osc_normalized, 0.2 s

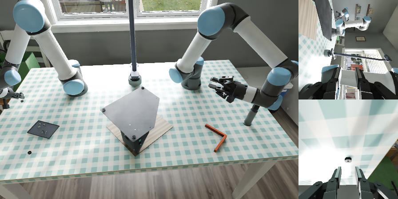R 157 -770 805, -58 5 -81, -8 -100 -1, 32. L 430 400 1052, -57 -82 1, 1 0 100, 32. Camera 1165 -8 1638, -74 7 -67, 9 100 1

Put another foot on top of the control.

[0.004, 0.001, -0.062, 0.000, 0.000, 0.000, 0.26, 0.000, 0.000, 0.000, 0.000, 0.000, 0.000, 0.25]
